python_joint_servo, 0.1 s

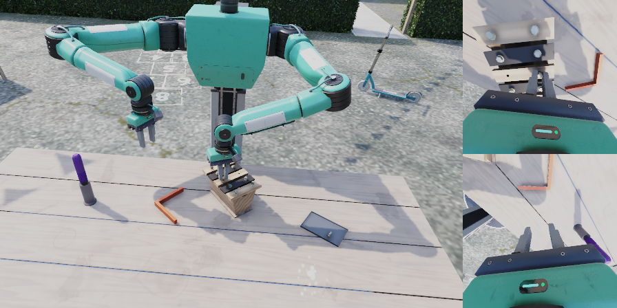R joints 96 56 -106 122 -93 79 5, 483 -251 1011, 0 0 -100, 87 -50 0, 37. L joints 85 21 -109 102 -99 71 -74, 515 30 902, 0 0 -100, 39 -92 -1, 10. Torso joints 713. Base. Camera 1412 95 1659, -81 -4 -59, -7 100 4
right.servo_j([1.673, 0.979, -1.844, 2.121, -1.622, 1.380, 0.087])
right.gripper.move(0.037)
left.servo_j([1.488, 0.362, -1.897, 1.772, -1.731, 1.242, -1.289])
left.gripper.move(0.010)
torso.move(0.713)
base.move(0.000, 0.000, 0.000)

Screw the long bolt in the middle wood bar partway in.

right.servo_j([1.673, 0.979, -1.844, 2.120, -1.621, 1.380, 0.087])
left.servo_j([1.500, 0.356, -1.916, 1.771, -1.724, 1.226, -1.704])
left.gripper.move(0.007)
